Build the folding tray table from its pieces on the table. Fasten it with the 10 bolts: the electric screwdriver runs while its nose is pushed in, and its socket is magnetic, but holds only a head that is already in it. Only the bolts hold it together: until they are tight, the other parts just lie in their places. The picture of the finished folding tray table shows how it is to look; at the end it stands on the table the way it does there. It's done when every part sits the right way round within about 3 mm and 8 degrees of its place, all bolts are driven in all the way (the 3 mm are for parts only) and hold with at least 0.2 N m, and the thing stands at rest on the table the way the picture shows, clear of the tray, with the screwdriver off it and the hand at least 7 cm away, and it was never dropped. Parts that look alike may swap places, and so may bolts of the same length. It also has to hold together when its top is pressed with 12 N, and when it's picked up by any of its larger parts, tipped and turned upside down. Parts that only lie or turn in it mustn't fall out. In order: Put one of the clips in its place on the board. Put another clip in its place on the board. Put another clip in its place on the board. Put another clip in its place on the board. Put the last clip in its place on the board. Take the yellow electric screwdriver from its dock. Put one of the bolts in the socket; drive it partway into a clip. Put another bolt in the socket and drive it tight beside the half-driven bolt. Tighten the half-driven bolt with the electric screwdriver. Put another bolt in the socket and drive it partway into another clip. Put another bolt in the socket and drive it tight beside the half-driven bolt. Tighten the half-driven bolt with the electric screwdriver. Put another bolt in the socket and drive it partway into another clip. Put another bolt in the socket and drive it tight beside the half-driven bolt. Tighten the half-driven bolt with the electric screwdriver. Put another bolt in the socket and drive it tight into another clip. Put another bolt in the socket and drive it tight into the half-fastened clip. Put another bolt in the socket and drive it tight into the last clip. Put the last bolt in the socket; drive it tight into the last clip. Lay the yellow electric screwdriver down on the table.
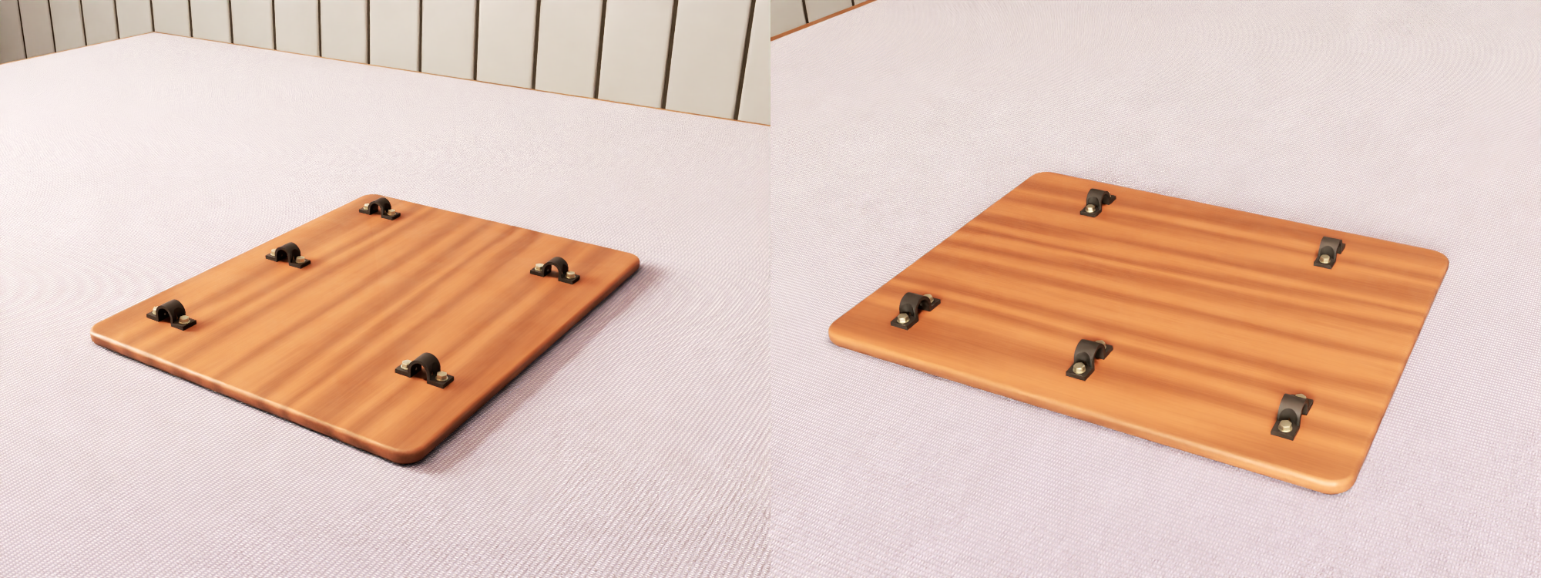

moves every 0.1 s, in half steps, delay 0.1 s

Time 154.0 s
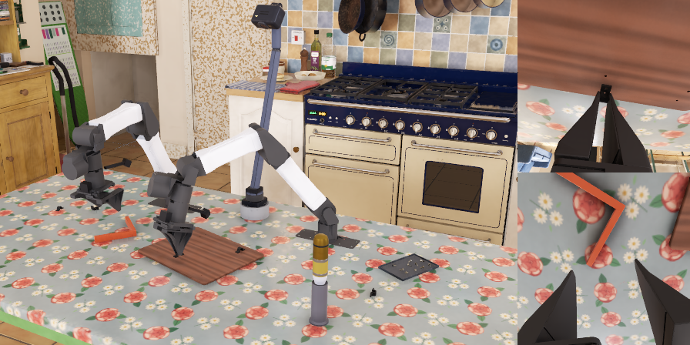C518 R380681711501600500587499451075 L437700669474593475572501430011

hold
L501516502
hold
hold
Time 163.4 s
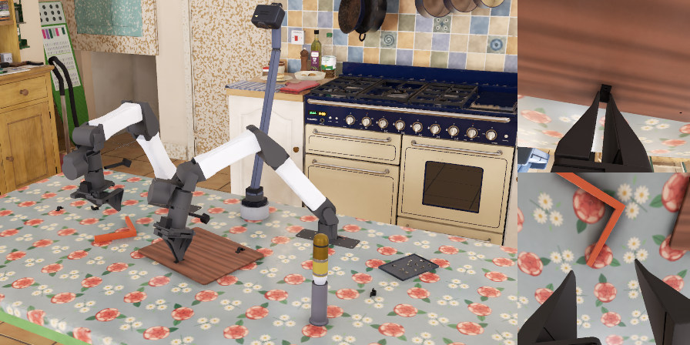C518 R380681711501600500587499451075 L437704669475593475573502432011

L489474496
L489474496496504508500
hold
hold
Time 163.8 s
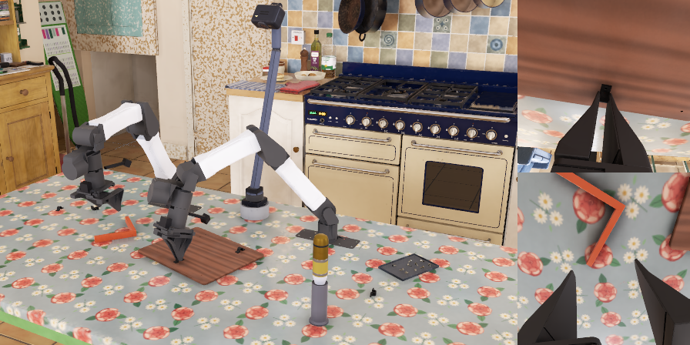C518 R380681711501600500587499451075 L437704669474593475572501430011

hold
hold
hold
hold
hold
hold
hold
hold
hold
hold
hold
hold
hold
hold
L493486498498500504500
L499500498500500500500
L502508496502500499500
L500510500
L500512500500500497500
L501516502
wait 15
L499508498
L496498498498500501511
L494494499
hold
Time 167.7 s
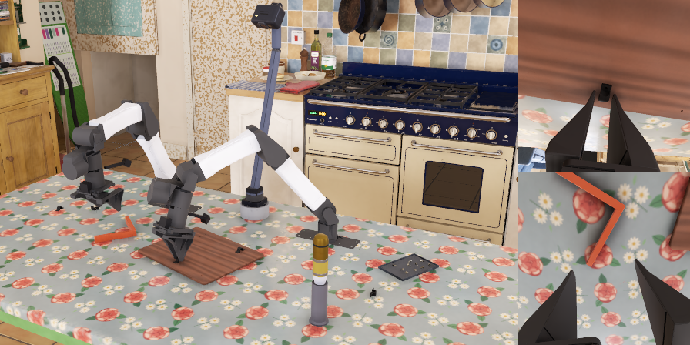C518 R380681711501600500587499451075 L437704669474593475572501430022

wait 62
L497496497
L496480498500500503500
L494458499498500504500
L497440497
L504430492499496506503
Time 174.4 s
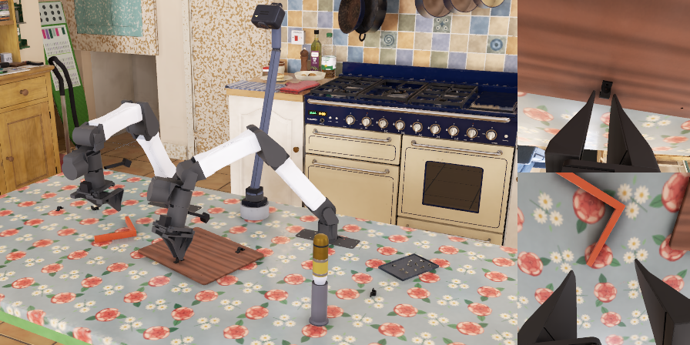C518 R380681711501600500587499451075 L437701668474593475572501430022

L520436489503492503500
L541448477506488501504
L558464460507480502500
L569476448508476504505
